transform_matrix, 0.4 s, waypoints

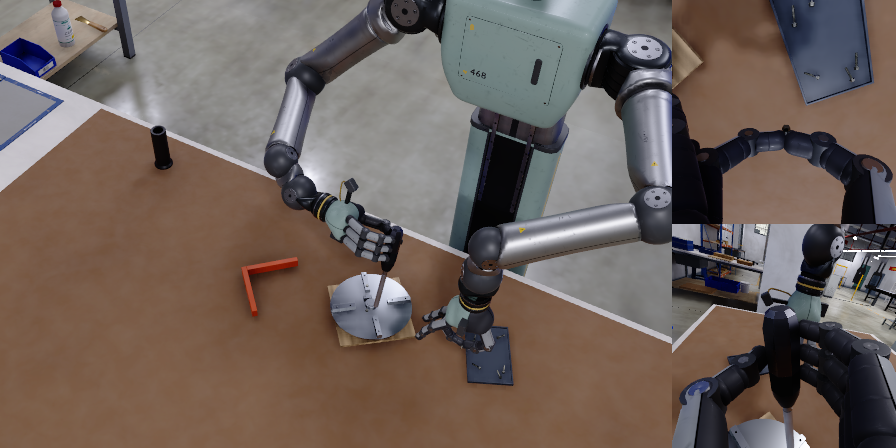R 450 -87 225, 12 99 -3, 94 -10 31, 23, tips 0 -21 145, 23 19 146, 0 19 146, -23 19 147. L 521 123 101, 0 -2 -100, 1 100 -2, 0, tips 0 9 128, 23 -91 139, 0 -5 130, -23 -85 141. Base. Camera 1499 333 1477, -61 -32 -73, -48 88 2
right matrix: -0.306 0.945 0.117 0.450 0.068 -0.100 0.993 -0.087 0.950 0.312 -0.034 0.225; gripper: 0.023; thumb: 0.000 -0.021 0.145; index: 0.023 0.019 0.146; middle: 0.000 0.019 0.146; ring: -0.023 0.019 0.147
left matrix: -1.000 0.007 -0.004 0.521 0.007 1.000 -0.020 0.123 0.004 -0.020 -1.000 0.101; gripper: 0.000; thumb: 0.000 0.009 0.128; index: 0.023 -0.091 0.139; middle: 0.000 -0.005 0.130; ring: -0.023 -0.085 0.141
base: 0.000 0.000 0.000

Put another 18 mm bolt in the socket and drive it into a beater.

right matrix: -0.676 0.730 0.103 0.408 0.082 -0.064 0.995 -0.046 0.733 0.680 -0.017 0.212; gripper: 0.008; thumb: 0.000 0.005 0.133; index: 0.023 0.003 0.140; middle: 0.000 0.005 0.141; ring: -0.023 0.003 0.142
left matrix: -1.000 -0.019 0.001 0.577 -0.019 0.999 -0.034 0.071 0.000 -0.034 -0.999 0.121; thumb: 0.000 0.006 0.127; index: 0.023 -0.092 0.138; middle: 0.000 -0.003 0.128; ring: -0.023 -0.084 0.142
